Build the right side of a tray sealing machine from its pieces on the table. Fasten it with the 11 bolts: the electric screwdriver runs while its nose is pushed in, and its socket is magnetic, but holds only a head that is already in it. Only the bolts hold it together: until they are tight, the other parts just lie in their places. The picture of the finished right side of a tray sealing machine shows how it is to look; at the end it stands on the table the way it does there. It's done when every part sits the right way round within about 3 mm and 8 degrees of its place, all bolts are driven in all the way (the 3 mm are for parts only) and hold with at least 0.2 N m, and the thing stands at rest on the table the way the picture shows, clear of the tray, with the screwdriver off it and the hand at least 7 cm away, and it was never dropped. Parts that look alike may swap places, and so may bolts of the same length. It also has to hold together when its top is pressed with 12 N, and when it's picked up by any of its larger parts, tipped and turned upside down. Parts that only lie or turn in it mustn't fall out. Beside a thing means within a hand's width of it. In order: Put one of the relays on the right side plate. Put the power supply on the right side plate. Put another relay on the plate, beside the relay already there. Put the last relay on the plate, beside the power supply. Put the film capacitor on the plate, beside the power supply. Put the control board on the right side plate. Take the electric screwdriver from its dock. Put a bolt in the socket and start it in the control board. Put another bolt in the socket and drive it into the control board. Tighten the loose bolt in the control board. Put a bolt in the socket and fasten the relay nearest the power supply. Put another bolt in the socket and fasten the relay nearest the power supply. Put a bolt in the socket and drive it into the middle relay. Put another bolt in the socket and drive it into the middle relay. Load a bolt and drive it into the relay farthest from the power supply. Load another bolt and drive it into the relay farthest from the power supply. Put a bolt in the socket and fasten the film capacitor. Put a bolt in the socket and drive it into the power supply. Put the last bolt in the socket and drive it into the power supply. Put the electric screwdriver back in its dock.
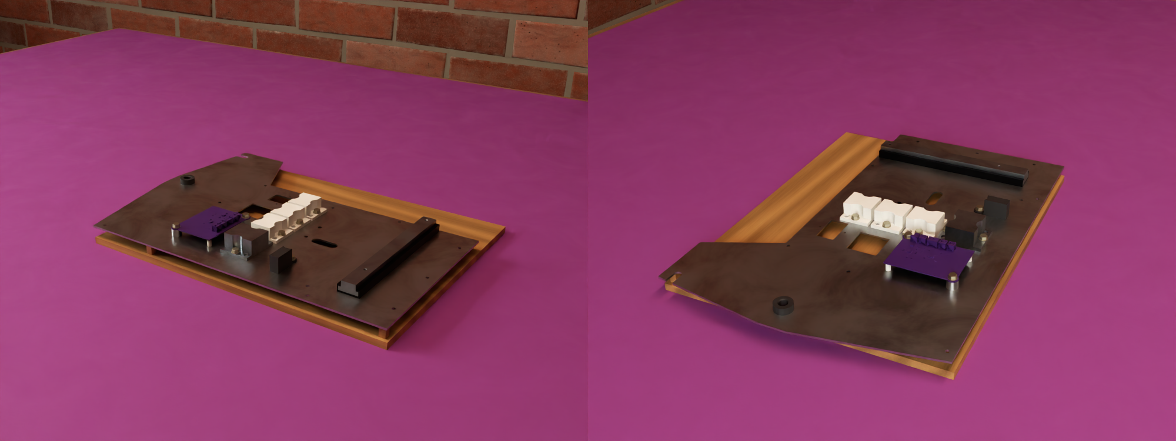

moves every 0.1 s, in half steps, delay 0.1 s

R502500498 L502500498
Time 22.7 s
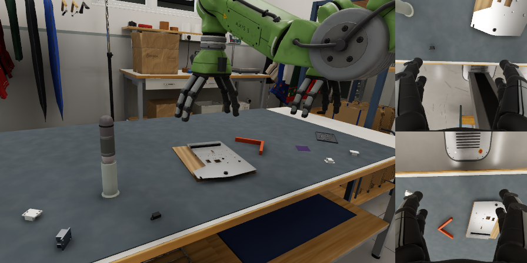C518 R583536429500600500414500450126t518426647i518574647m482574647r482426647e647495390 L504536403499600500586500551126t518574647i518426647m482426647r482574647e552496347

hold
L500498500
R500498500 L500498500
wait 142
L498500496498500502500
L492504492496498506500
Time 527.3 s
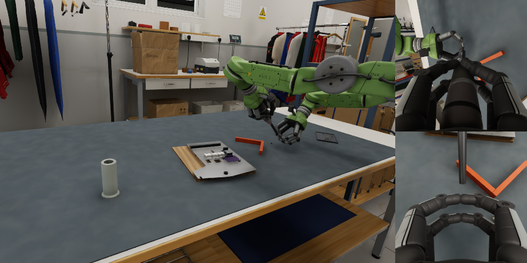C518 R592590507441572464448500586000t519494631i518505630m482506631r482494631e677522472 L566557493560569540442573464001t522506642i518489644m482491644r482516645e587510416

hold
hold
hold
hold
R500496498502498500500i500497499
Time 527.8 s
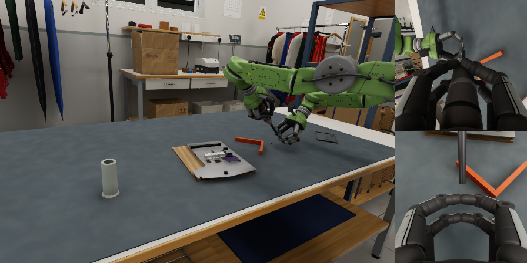C518 R592590507441572464448500586000t519494631i518505630m482506631r482494631e677522472 L566557493560569540442573464001t522506642i518489644m482491644r482516645e587510416

R502492502508494500500t500500499i500499499m500498498r500502498
R506486506518488497500t500497499i500503500m500503499r500497499
R513476511530478495500t500495500i500505501m500505500r500495500 L502496498
R517464515542468490500i500505501
R517452521551456486500
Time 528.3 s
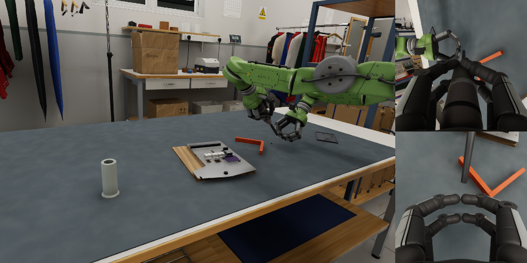C518 R594586510447580470438487577002t519490630i518509630m482509630r482491630e677521471 L566557492560569540442573464001t522506642i518489644m482491644r482516645e587510416

R519448521553448482500
R519446521553442478500
R519448519551440474500
R517446517547438468500
R515450515541440466500
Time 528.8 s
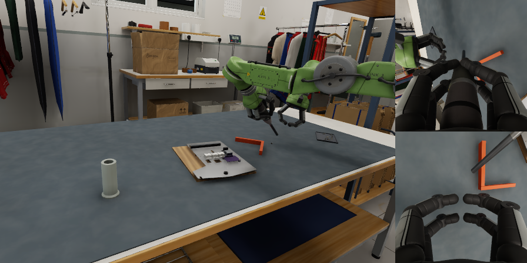C518 R599573516474596494406476526006t519489631i518511630m482511631r482489631e673516468 L566557492560569540442573464001t522506642i518489644m482491644r482516645e587510416

R513458513533446469500
R512468509525456473500
R510478506515470481500
R508486502507482488500
hold
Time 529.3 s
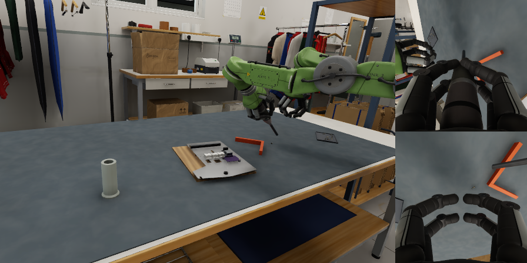C518 R602564519496599512402498483006t519489631i518511630m482511631r482489631e667511466 L566557492560569540442573464001t522506642i518489644m482491644r482516645e587510416

hold
hold
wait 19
R502500500500502500500 L502496498498500502500
R500508504500510502500 L496494496496500506500
R494522508500522502500 L488490493491498512500
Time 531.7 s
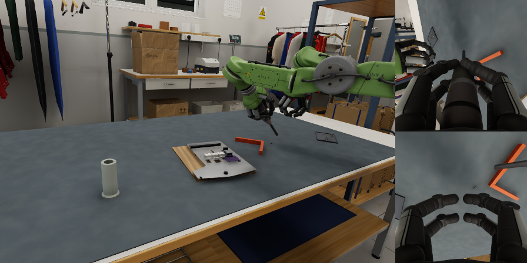C518 R602564520497599512402500482006t519489631i518511630m482511631r482489631e666511467 L566558492560569540442572463001t522506642i518489644m482491644r482516645e587510416

R489544515498538504500 L477486489483496521500
R483562521496554506500 L467484485475496531500
R479576525496568508500 L459480486470496537500
R475580527496574510500 L455478484468494541500
R477574525496570510500 L453478484468492543500
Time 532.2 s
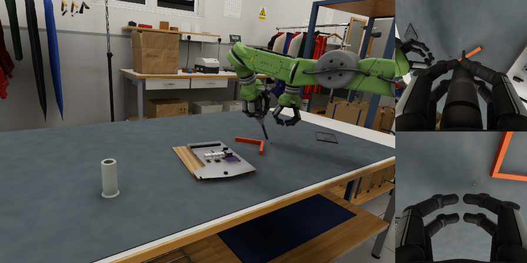C518 R598578524499600510403496523006t519489631i518511630m482511631r482489631e660511472 L557555489542587527429550450001t522506642i518489644m482491644r482516645e588506418

R481562521498558508500 L455480484470492543500
R489542513500540506500e477508521 L459480484472494539500
R494522506500524504500 L465482486475494533500
R500508502 L477486489483496525500
L488490493491498514500
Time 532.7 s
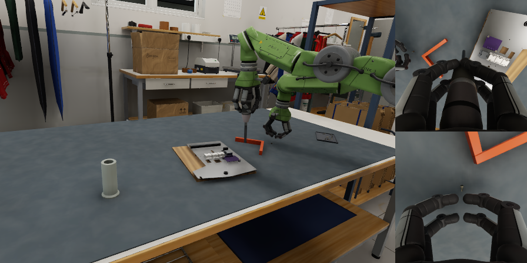C518 R593593529498600508424494564006t519489631i518511630m482511631r482489631e653511478 L544551484507600503423507437001t522506642i518489644m482491644r482516645e590503424

hold
L502494498500500502500
L504494500500500502500
hold
hold
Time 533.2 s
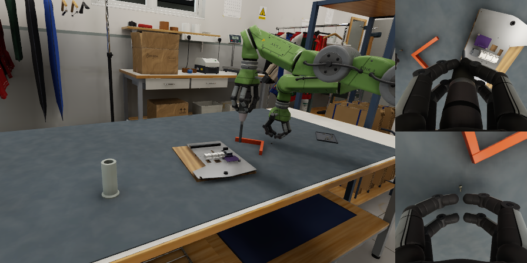C518 R592593529498600508424493565006t519489631i518511630m482511631r482489631e653511478 L542550483500600499423499436001t522506642i518489644m482491644r482516645e590503425

L502496498
hold
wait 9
R504500498
R502504498
R502510500500498500500e496510504
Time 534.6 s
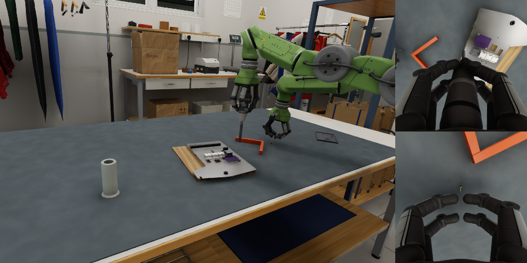C518 R592593529497600508424493565006t519489631i518511630m482511631r482489631e653511478 L542550483500600499423499436001t522506642i518489644m482491644r482516645e590503425

R502518500500496500500
R502524500500496500500
R500524500500496500500
R500524498500496502500
R502516498
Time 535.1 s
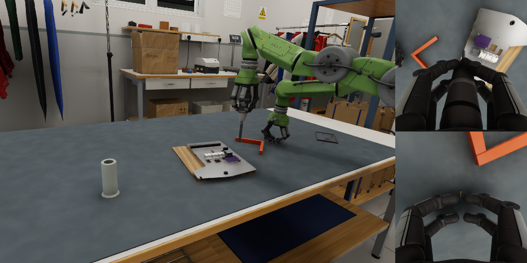C518 R592600530498600508422493562006t519489631i518511630m482511631r482489631e652513479 L542550483500600499423499436001t522506642i518489644m482491644r482516645e590504425

R504508498
R504506500502500500500
hold
Rt500499502
R504504498500500500500
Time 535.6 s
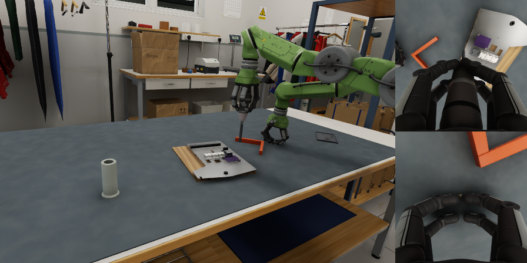C518 R591601530497600508421493561005t519490629i518511630m482511631r482489630e651513480 L542550483500600499423499436001t522506642i518489644m482491644r482516645e590504425

Rt500503502i500496500m500495500r500504500
Ri500495500r500505500
Rt500503501m500495500r500505500
Rt500498501i500499500m500499499r500501500
Rt500501500i500496498m500495497r500504498
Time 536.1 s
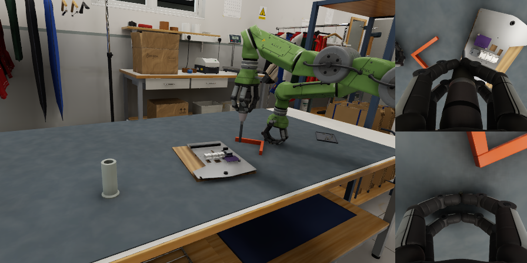C518 R591601530497600508421492561000t519493629i518507630m482507631r482493631e651513480 L542550483500600499423499436001t522506642i518489644m482491644r482516645e590504425

Rt500502499i500495497m500494496r500505497
Ri500496498
hold
Ri500495498m500494497r500505497
Rt500503499i500494497m500493496r500506496
Rt500504499i500493497r500507496
Ri500492496m500492496r500508496
Rt500505498i500491495m500491495r500509495
R506500498m500490494
R504494498t500506497i500490494r500510494e502510498
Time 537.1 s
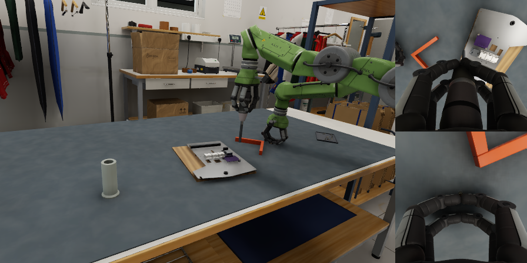C518 R591601530497600508421492561000t519493629i518507630m482505630r482494630e651513480 L542550483500600499423499436001t522506642i518489644m482491644r482516645e590504425

R504484498i500489493m500489493r500511493
R504476498t500507495i500488492m500488492r500512492
R506472498t500508495i500487492m500487492r500513492
R506478496m500486491r500514492e502502500
R504486498
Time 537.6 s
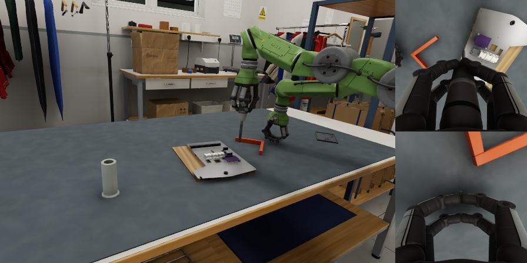C518 R591597530497600508421493561000t519493630i518506630m482505630r482494630e653515478 L542550484500600499423499436001t522506642i518489644m482491644r482516645e590504425

R502494498i500487491
hold
hold
hold
hold
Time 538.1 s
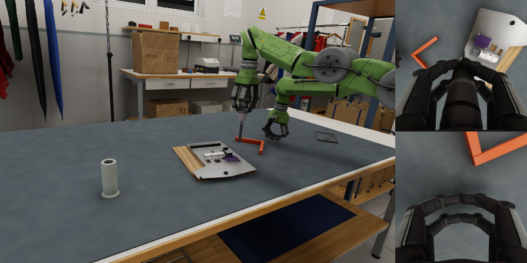C518 R591596530497600508421493561000t519493630i518506630m482505630r482494630e653515478 L542550483500600499423499436001t522506642i518489644m482491644r482516645e590504425

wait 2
R504494498
R504480498
R504466500
R504458500
R504462498
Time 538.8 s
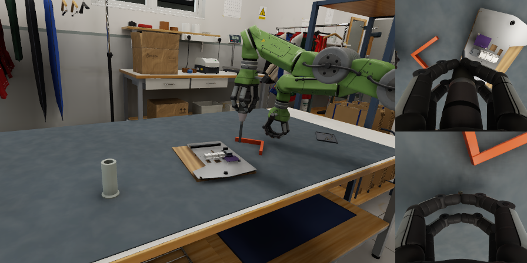C518 R591592530497600508421493561000t519493630i518506630m482505630r482494630e654514478 L542551484500600499423499436001t522506642i518489644m482491644r482516645e590504425

R504476500
hold
hold
R502498498
hold
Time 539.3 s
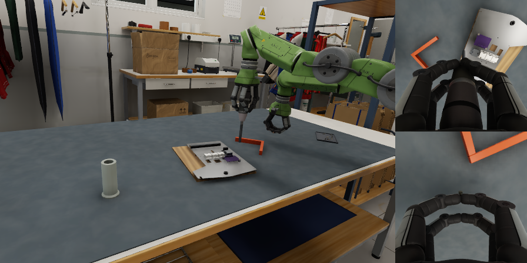C518 R592587530497600508421493561000t519493630i518506630m482505630r482494630e654513477 L542550483500600499423499436001t522506642i518489644m482491644r482516645e590504425

B500498500
Ri500487492 B500487500
B500471500
Rt500509494 B500460500
B501457500
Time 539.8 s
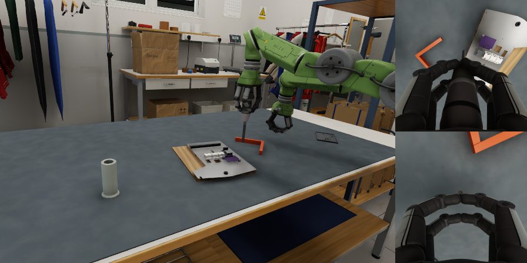C518 R597587533498600509421493561000t519493630i518506630m482505630r482494630e659513480 L547551487501600499423500436001t522506642i518489644m482491644r482516645e595504428

B501464500
B500480500
hold
hold
hold
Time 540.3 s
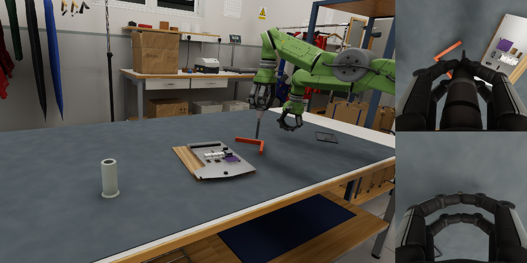C518 R610587541497600508421492561000t519493630i518506630m482505630r482494630e672513488 L561550495499600498423499436001t522506642i518489644m482491644r482516645e608504436

hold
hold
hold
hold
hold
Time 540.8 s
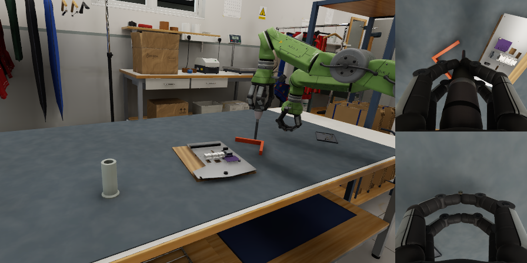C518 R610587541497600508421493561000t519493630i518506630m482505630r482494630e672513488 L560550494500600499423499436001t522506642i518489644m482491644r482516645e608504435

hold
hold
hold
hold
R508500498496502504500 L510494502504500496500
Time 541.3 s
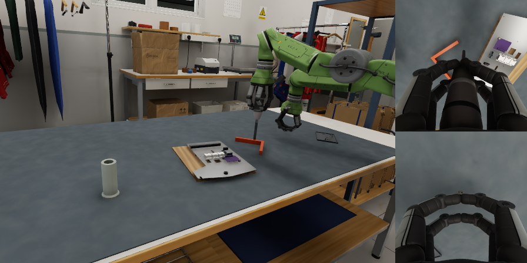C518 R609587540497600508421493561000t519493630i518506630m482505630r482494630e671513488 L559551494500600499423499436001t522506642i518489644m482491644r482516645e608504435

R510502492492504510500 L514492501508502490500
R515504481487510519500 L522492503513504481500
R519506475479514527500 L530494505521506471500
R525510467471518533500 L540500508526506465500
R524512463466520538500 L547504512530506461500e487514483
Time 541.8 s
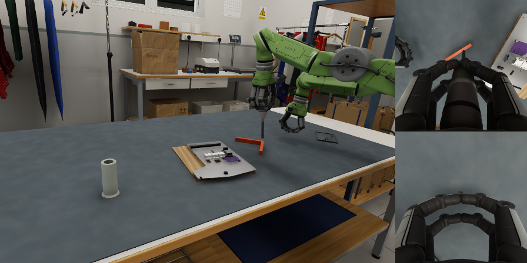C518 R611588536481598496428489569000t519493630i518506630m482505630r482494630e679517486 L565550496518598511423521440001t522506642i518489644m482491644r482516645e606503433

R524514461462520540500 L551512514532508459500
R522514463458520538500 L549516516534508458500
R518512463459516534500 L547520514530506461500e491534486
R512508463465512530500 L543520512526504465500
R500502466475508521500 L534516508521502475500
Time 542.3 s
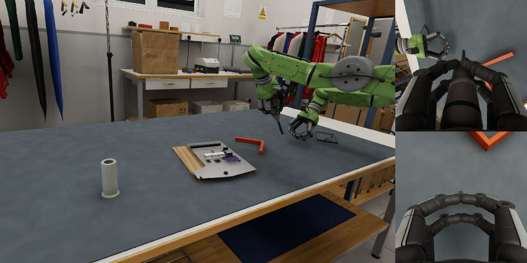C518 R616592525448580470445495583000t519494630i518506630m482505630r482494630e694526484 L578555501552578535435563457000t522506642i518490644m482491644r482516645e604509427

R491494472483506513500 L522508507515502485500
R485492475 L512504501
R477488479 L504498500502500498500
R475486483
R481488487
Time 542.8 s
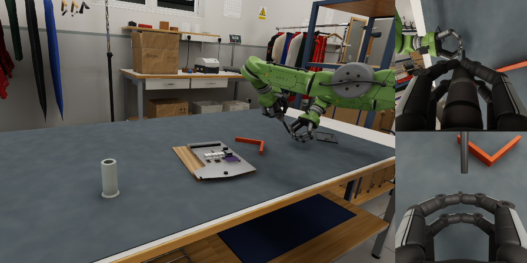C518 R611590518441573464448500586000t519494630i518506630m482505630r482494630e696528481 L583557502560569541442573464000t522506642i518490644m482491644r482516645e605513426

R487490489
R494492492498500502500
hold
R502498500
hold
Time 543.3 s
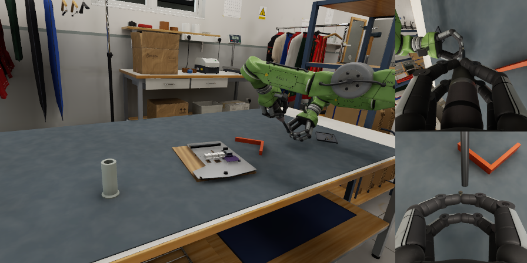C518 R608588516441572464448500585000t519494630i518506630m482505630r482494630e695528481 L582557502560569541442573464000t522506642i518490644m482491644r482516645e605513426

hold
hold
R502498498502500500500t500511492i500485490m500483488r500516489
Rt500512491i500483488m500482487r500518487
hold
Rt500511492i500484489m500484489r500516489
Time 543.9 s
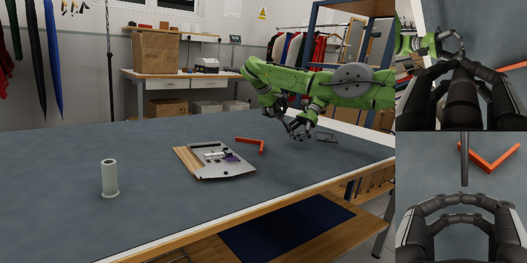C518 R608588517441572464448500585000t519494630i518506630m482505630r482494630e695528481 L582557502560569541442573464000t522506642i518490644m482491644r482516645e605513426

Rt500508494i500488492m500487492r500513492
Rt499506496i500492495m500491495r500509495
Rt499503497i501496498m500495497r500505497
Rm500495497
hold
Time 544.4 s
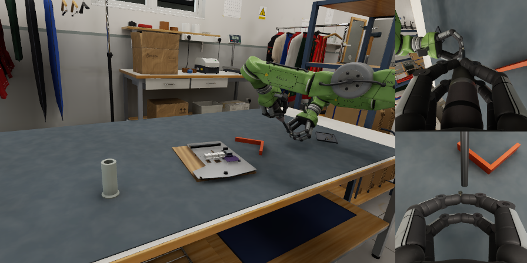C518 R608588517441572464448500585000t518493630i518506630m482505630r482494630e695528481 L582557502560569541442573464000t522506642i518490644m482491644r482516645e605513426

Rt500504497i500495497m500493496r500507496
Rt501505497i500494497
Rt501506496i500493496m500491495r500508495
Rm500491494r500509495
Rt500506495i500491495m500490494r500510494
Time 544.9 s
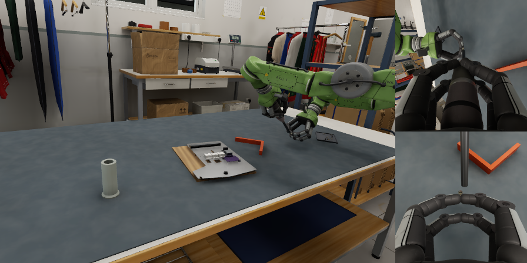C518 R608588517441572464448500585000t519493630i518506630m482505630r482494630e695528481 L582557502560569541442573464000t522506642i518490644m482491644r482516645e605513426

Rt500507495m500489493
Ri500490494r500511493
Rt500508494i500489493m500488492
Ri500488493m500487492r500512492
Rt499509493i500488492m500487491r500513491
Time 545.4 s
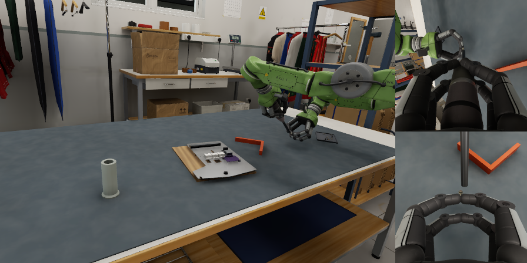C518 R608588517441572464448500585000t519493630i518506630m482505630r482494630e695528481 L582557502560569541442573464000t522506642i518490644m482491644r482516645e605513426

Ri500487492m500486491r500514491
R502498500t500510493i500486491m500485490
R498496502t500510492r500515490
R494494502t500511492i500485490m500484489r500516490
R492494500t500511491i500484489m500483488r500517489
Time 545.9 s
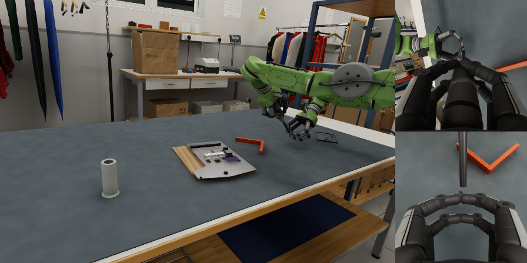C518 R608588517441572464448500585000t518493630i518506630m482505630r482494630e695527481 L582557502560569541442573464000t522506642i518490644m482491644r482516645e605513426

R492492500t500512491i500483489r500517488
R496490498
R500492496
Ri500483488
hold
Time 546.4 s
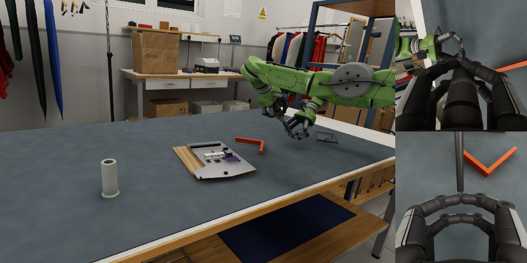C518 R606587517441572464448500585000t518494630i518506631m482505630r482494629e693527482 L582557502560569541442573464000t522506642i518490644m482491644r482516645e604513426

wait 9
R502498498
R502502500
R504504502
hold
Ri499483488
R500496496t501512490i499483488
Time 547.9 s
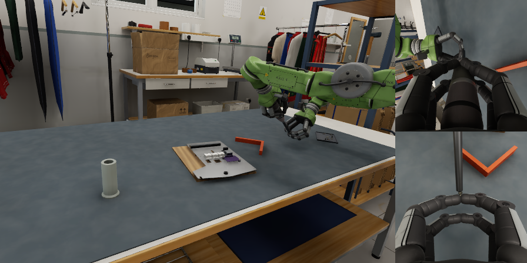C518 R606587517441572464448500585000t518494630i518506631m482505630r482494629e693527482 L583557502560569541442573464000t522506642i518490644m482491644r482516645e605513426

R498494496i499483488
Ri499483488
R502496498i499483488
Ri499483488
Ri499483488
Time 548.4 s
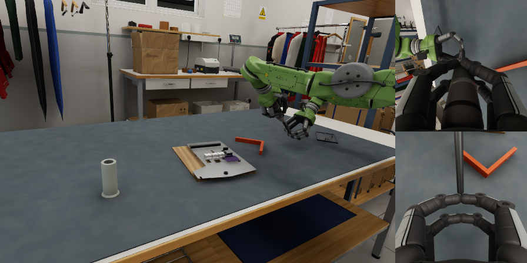C518 R606587517441572464448500585000t519494630i518506631m482505630r482494629e693526482 L582557502560569542442573464000t522506642i518490644m482491644r482516645e605513426

Ri499483488
Ri499483488
Ri499483488
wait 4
R502498498
R500496498
R498494496
R498492496
R498492496i499483489
R498492498i499483489
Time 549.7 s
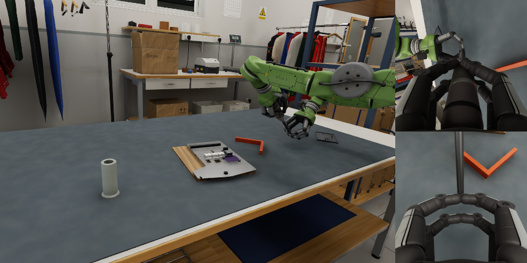C518 R605586517441572464448500585000t519494630i518506631m482505630r482494629e693526482 L582556502560569541441573464000t522506642i518490644m482491644r482516645e604513426

R496490498i499483489
R496490496i499483489
R496490496i499483489
R498490496i499483489
R498488498
